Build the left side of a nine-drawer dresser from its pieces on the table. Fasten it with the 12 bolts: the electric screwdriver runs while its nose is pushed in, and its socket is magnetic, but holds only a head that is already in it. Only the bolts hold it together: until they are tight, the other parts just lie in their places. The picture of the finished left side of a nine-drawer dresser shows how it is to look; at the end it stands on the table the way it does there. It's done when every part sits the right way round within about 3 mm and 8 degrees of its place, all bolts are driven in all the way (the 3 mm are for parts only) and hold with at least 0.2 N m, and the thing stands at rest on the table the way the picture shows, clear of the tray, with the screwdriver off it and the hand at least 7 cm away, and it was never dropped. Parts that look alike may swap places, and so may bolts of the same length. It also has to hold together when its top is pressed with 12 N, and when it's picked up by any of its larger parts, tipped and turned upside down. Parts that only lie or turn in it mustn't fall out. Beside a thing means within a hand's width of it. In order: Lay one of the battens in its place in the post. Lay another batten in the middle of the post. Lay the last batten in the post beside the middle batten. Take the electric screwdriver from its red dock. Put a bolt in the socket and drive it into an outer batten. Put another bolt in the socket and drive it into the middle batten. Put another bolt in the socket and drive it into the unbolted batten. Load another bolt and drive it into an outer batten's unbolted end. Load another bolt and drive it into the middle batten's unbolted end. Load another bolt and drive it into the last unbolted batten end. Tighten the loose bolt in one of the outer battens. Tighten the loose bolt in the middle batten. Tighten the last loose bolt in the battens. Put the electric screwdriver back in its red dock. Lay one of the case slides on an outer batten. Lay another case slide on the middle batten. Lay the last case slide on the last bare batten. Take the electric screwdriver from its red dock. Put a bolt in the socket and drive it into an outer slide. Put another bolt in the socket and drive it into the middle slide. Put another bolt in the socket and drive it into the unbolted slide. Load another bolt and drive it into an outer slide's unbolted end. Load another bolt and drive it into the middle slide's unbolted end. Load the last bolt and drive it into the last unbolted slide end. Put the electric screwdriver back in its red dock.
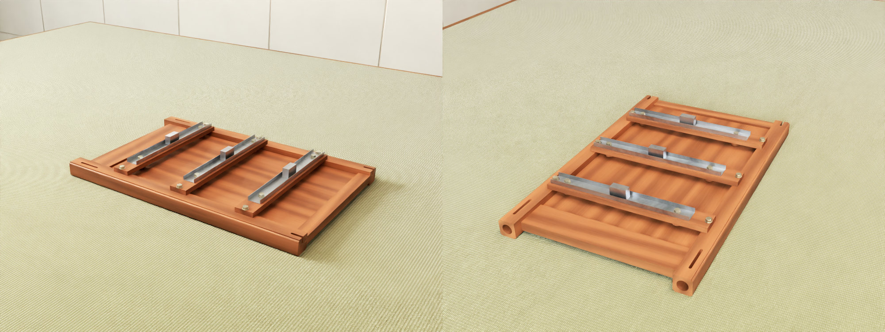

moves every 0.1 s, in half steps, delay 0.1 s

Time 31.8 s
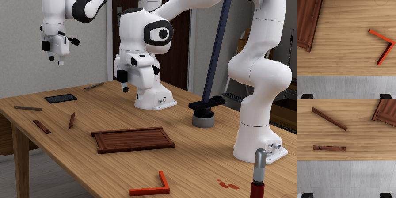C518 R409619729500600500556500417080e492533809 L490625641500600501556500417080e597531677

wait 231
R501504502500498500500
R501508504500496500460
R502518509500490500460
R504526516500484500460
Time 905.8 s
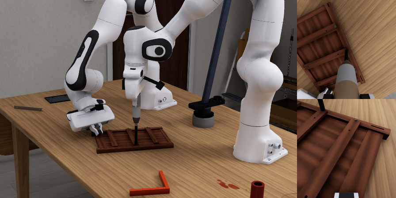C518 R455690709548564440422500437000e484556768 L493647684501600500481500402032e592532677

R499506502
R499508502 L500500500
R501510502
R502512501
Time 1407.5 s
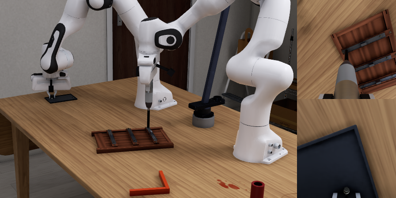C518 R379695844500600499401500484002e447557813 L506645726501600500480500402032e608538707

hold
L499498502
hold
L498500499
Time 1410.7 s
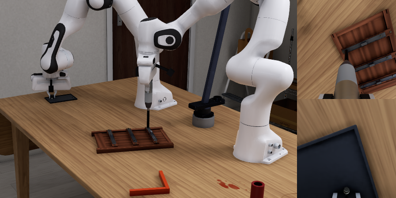C518 R379695844500600499401500484002e447557813 L505645726502600500480500402032e607537707

hold
hold
hold
hold
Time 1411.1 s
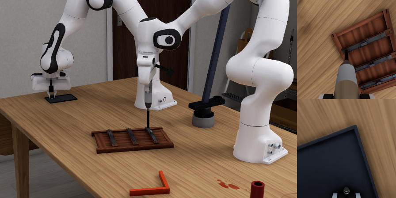C518 R379695844500600499401500484002e447557813 L505645726502600500480500402032e607537707

hold
hold
hold
hold
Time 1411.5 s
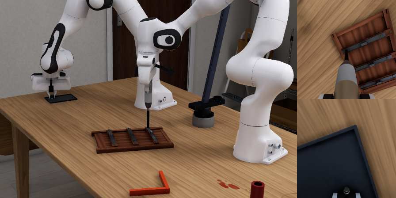C518 R379695844500600499401500483002e447557813 L505645726502600500480500402032e607537707

L500500500
L500498500
Le506504508
L499498502
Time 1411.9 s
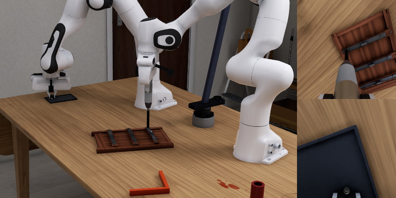C518 R379695844500600499401500483002e447557813 L505645726502600500480500402032e607538707

hold
hold
hold
hold
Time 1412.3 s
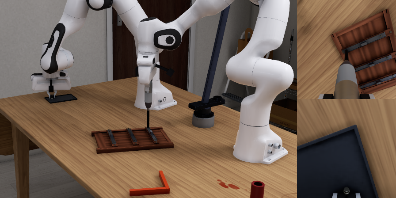C518 R379695844500600499401500484002e447557813 L505645726502600500480500402032e607538708

hold
hold
hold
hold
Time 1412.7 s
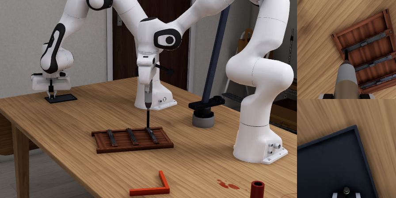C518 R379695844500600499401500483002e447557813 L505645726502600500480500402032e608538708

hold
L500500500
hold
hold
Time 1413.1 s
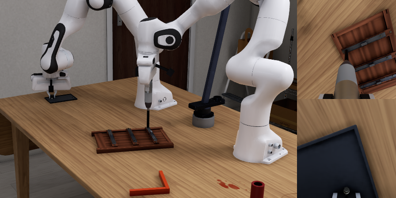C518 R379695844500600499401500484002e447557813 L505645726502600500480500402032e607538708

hold
hold
hold
hold
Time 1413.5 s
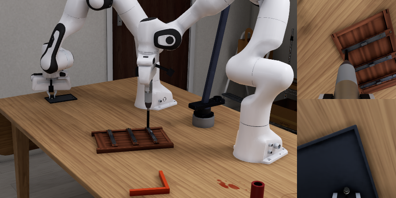C518 R379695844500600499401500484002e447557813 L505645726502600500480500402032e608538708

hold
hold
hold
hold
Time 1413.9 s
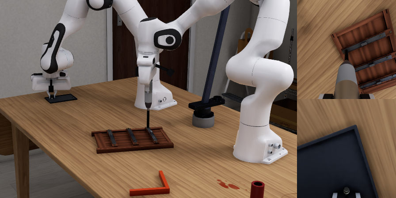C518 R379695844500600499401500484002e447557813 L505645726502600500480500402032e608538708

hold
hold
L499498502
L500496500
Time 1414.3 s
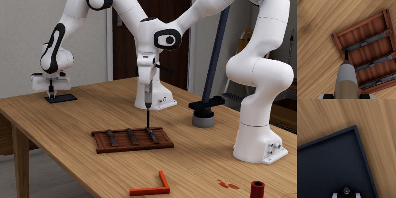C518 R379695844500600499401500484002e447557813 L505645726502600500480500402032e608538708

hold
hold
L499498502
hold
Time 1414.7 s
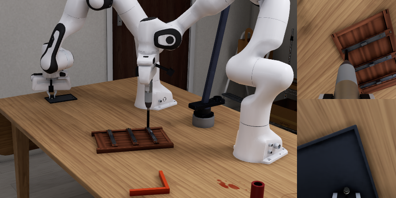C518 R379695844500600499401500483002e447557813 L505645726502600500480500402032e608538708

hold
hold
hold
L500500500
